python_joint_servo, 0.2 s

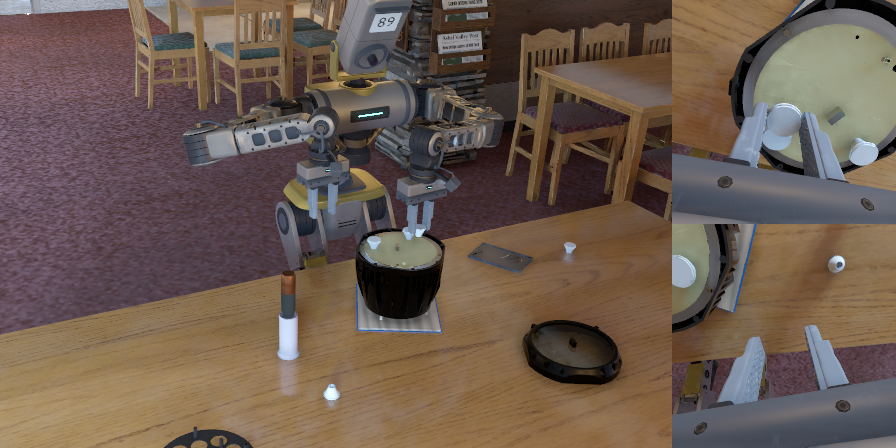R joints 93 65 -75 118 100 -105 49, 372 -270 243, 0 0 -100, 9 -100 0, 39. L joints 91 -2 -81 67 87 -99 73, 467 -66 204, 0 0 -100, 6 -100 0, 31. Torso joints 366. Base. Camera 1805 -1008 991, -79 43 -44, 47 89 2
right.servo_j([1.627, 1.133, -1.306, 2.055, 1.741, -1.836, 0.863])
right.gripper.move(0.039)
left.servo_j([1.591, -0.035, -1.410, 1.171, 1.526, -1.725, 1.269])
left.gripper.move(0.031)
torso.move(0.366)
base.move(0.000, 0.000, 0.000)

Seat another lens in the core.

left.servo_j([1.577, -0.037, -1.418, 1.173, 1.513, -1.710, 1.268])
left.gripper.move(0.021)
